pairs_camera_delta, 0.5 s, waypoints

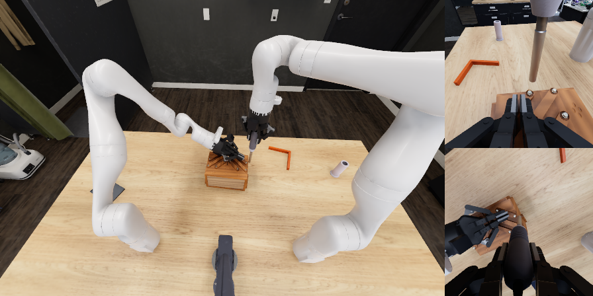R 125 -42 668, -1 64 77, 83 43 -35, 29. L 82 39 822, 86 46 23, -23 75 -62, 3. Camera 1581, 0 -64 -77

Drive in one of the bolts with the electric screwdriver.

R: position x=-1 y=+1 z=+1 rotation rx=-0.1 ry=-0.2 rz=+0.2 grip=-10 | L: position x=+0 y=+0 z=+0 grip=+2
